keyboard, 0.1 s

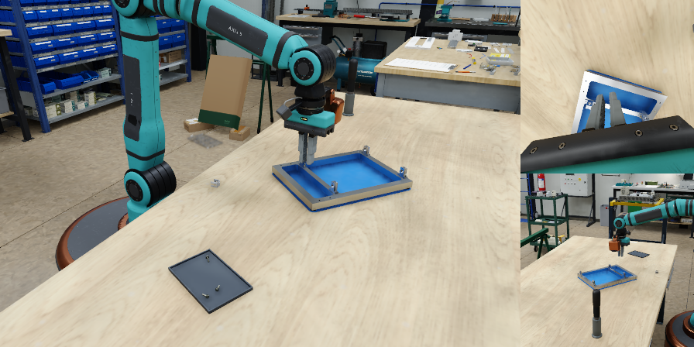R 116 399 895, 0 100 0, -81 0 59, 10. Base. Camera 518, 0 44 90, 100 0 0

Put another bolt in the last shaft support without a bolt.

> a2 r1 s9 i1 e4 l1
